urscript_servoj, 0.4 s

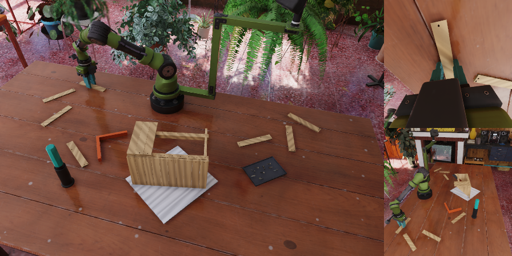R joints 54 51 -54 101 32 64 133, -22 -436 17, 0 0 -100, 98 -18 0, 26. Camera 1028 377 887, -70 -17 -70, -25 97 2
servoj([0.9497, 0.8931, -0.9380, 1.7663, 0.5626, 1.1209, 2.3259])
rq_move(185)

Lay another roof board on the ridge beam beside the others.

servoj([0.8953, 0.7286, -0.9756, 1.7546, 0.3526, 1.2280, 2.1696])
rq_move(201)
